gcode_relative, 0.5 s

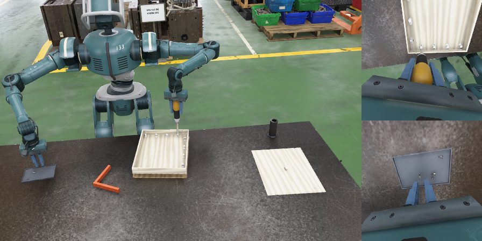R 485 -359 45, 0 0 -100, 21 -98 0, 16. L 313 325 178, 2 -1 -100, -38 -93 1, 36. Base. Camera 1708 281 1035, -84 4 -55, 7 100 -4

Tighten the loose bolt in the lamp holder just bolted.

T2 G91 G1 X1.1 Y0.6 Z5.5 A0.0 B0.0 C0.0 S0.2
